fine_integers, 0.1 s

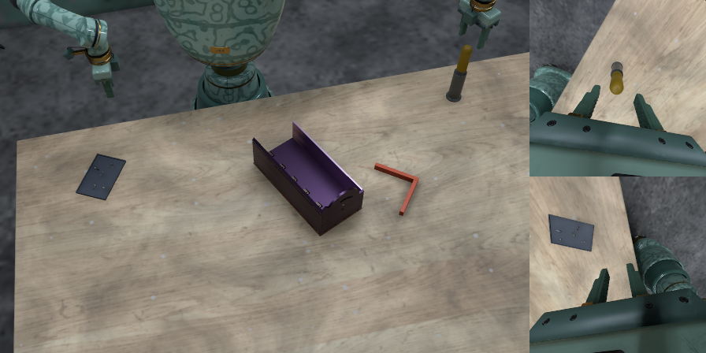R 338 -297 212, 0 0 -100, -98 -21 0, 32. L 145 738 250, 0 0 -100, 77 64 0, 60. Base. Camera 1641 265 1621, -58 -6 -81, -6 100 -3
33795,-29676,21219,-24458,19711,28,3178,14481,73767,24996,-13393,-28381,-46,6030,0,0,0

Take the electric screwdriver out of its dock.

33811,-29691,21211,-24456,19712,35,3178,14456,73703,24928,-13387,-28388,-44,6030,6,-20,-1
